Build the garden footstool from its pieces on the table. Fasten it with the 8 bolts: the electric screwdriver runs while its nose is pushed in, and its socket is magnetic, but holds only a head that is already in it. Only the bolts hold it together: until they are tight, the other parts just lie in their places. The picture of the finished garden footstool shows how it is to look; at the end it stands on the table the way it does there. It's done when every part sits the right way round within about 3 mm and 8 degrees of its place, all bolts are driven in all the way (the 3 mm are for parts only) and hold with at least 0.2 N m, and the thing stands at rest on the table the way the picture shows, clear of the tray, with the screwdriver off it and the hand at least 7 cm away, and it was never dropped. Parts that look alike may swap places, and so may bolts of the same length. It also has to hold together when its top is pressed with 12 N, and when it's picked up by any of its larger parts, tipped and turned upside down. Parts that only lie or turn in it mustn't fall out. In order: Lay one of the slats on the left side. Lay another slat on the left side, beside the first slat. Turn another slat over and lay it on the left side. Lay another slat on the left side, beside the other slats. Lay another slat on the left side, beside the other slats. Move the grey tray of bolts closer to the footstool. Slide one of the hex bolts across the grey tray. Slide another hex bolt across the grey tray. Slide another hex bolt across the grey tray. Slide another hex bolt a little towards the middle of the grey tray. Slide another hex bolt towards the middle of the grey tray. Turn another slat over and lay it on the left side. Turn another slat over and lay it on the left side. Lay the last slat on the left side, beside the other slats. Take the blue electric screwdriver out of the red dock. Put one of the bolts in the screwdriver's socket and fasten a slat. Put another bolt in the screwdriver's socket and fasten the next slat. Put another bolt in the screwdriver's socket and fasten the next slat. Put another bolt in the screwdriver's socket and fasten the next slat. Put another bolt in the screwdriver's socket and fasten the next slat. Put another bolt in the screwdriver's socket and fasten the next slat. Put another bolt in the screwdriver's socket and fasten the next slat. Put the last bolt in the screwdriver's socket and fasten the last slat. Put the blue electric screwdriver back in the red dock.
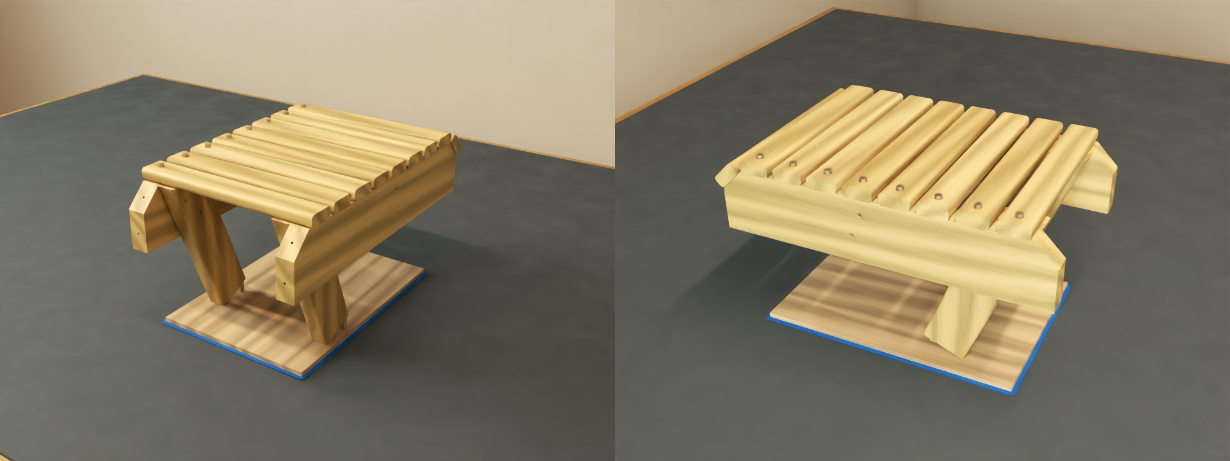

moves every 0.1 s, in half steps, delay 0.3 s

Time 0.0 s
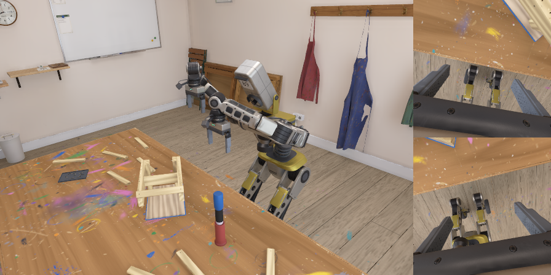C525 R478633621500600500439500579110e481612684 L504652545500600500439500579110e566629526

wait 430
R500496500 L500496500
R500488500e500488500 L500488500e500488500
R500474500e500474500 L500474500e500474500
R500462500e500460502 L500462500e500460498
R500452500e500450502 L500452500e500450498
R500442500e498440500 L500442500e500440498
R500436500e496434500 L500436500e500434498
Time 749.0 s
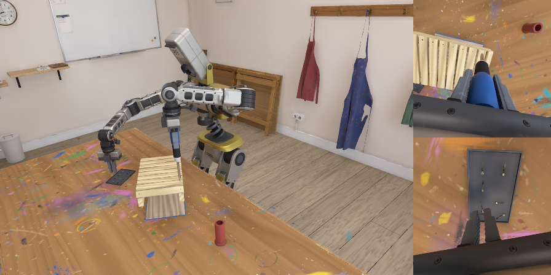C525 R361706594500600500600500493010e380640663 L461632514500600500513500401036e531591526

L500506500
hold
hold
hold
hold
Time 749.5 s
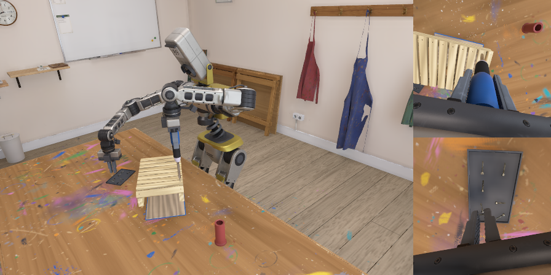C525 R361706594500600500600500492010e381640663 L461632515500600499513499401036e531592526

L500502500
L500498500
L500494500
L500488500
L500484500
L500484500
hold
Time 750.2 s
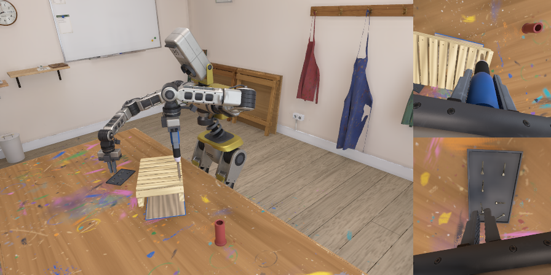C525 R361706594500600500600500493010e381640663 L461632515500600500513500401036e531592526

hold
hold
hold
hold
hold
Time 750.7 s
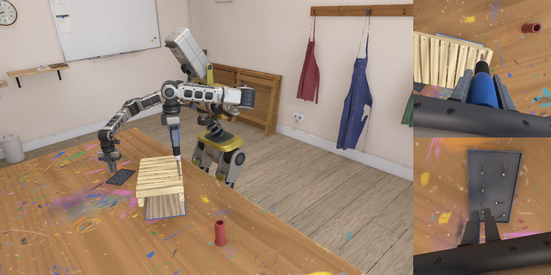C525 R361706594500600500600500493010e380640663 L461630515500600500513500401036e530591526

hold
hold
hold
hold
hold
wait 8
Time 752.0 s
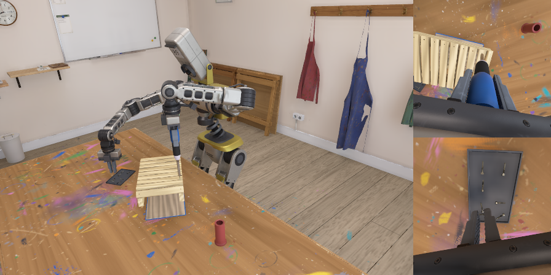C525 R361706594500600500600500492010e380640663 L461630515500600500513500401036e530591526

hold
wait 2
L500500500
L500504500
L500506500
L500506500
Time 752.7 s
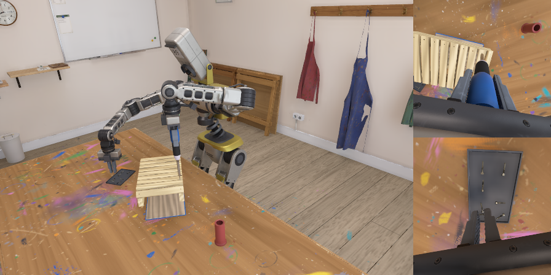C525 R361706594500600500600500493010e380640663 L461630515500600500513500401036e530591526

L500504500
L500502500
L500502500
L500504502
L500504500
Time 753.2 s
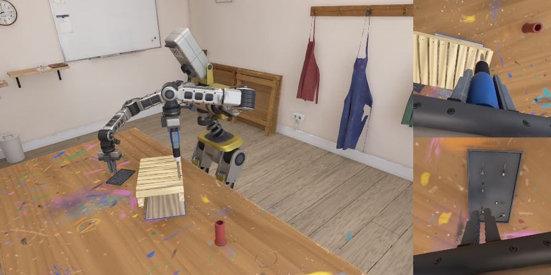C525 R361706594500600500600500493010e380640663 L461632514500600500513500401036e531591526

L500506500e500496502
hold
hold
hold
hold
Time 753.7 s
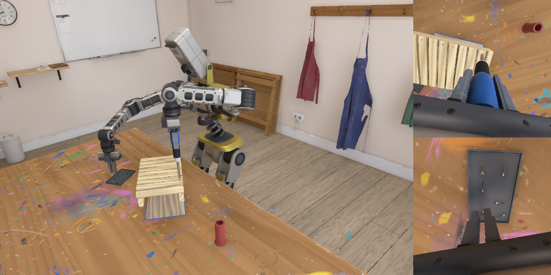C525 R361706594500600500600500492010e381640663 L461632514500600500513500401036e531591526

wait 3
L500498500
L500492500
L500488500
L500482502
L500486502
L500492500
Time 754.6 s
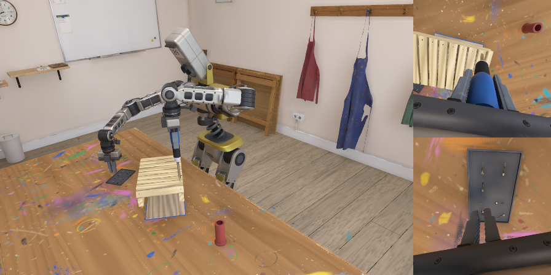C525 R361706594500600500600500493010e380640663 L461632514501600500513500401036e531591526

hold
L500496500
hold
hold
hold
hold
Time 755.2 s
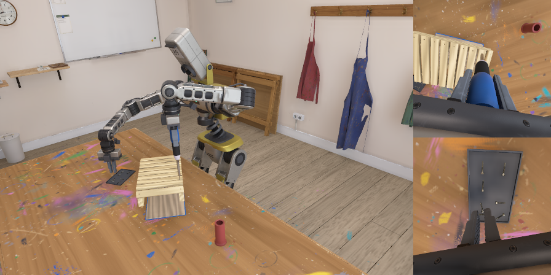C525 R361706594500600500600500492010e380640663 L461630514500600500513500401036e530590527

hold
hold
hold
hold
hold
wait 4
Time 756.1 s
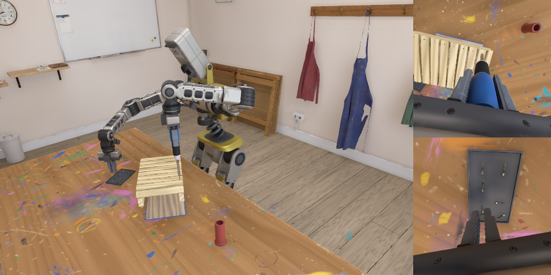C525 R361706594500600500600500492010e380640663 L461630514500600500513500401036e530590527

hold
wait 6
L500502500
L500504500
L500506500
L500506500
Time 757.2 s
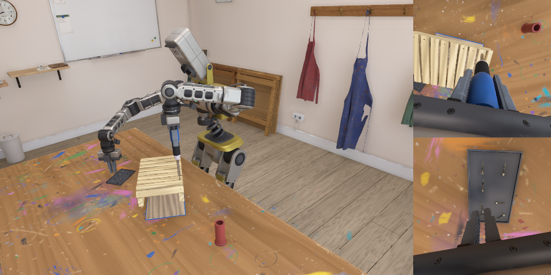C525 R361706594500600500600500493010e380640663 L461630514500600500513500401036e530590527

L500504502
L500502502
L500502502
L500504502
L500504500
